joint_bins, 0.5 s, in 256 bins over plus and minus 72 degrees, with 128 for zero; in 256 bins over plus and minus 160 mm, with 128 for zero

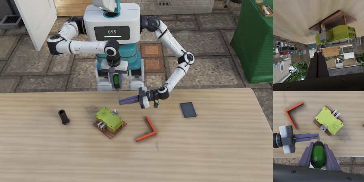R joints 104 7 -87 84 -76 97 88, 427 30 272, -1 0 -100, -16 -99 0, 32. L joints 29 46 -48 97 -55 52 -83, 429 41 123, 3 -96 -27, 100 3 0, 2. Torso joints 352. Base. Camera 1278 155 1173, -67 -2 -75, 1 100 -3

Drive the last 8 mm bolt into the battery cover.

127 128 127 128 127 127 128 0 128 128 128 128 128 128 128 0 128 128 128 128
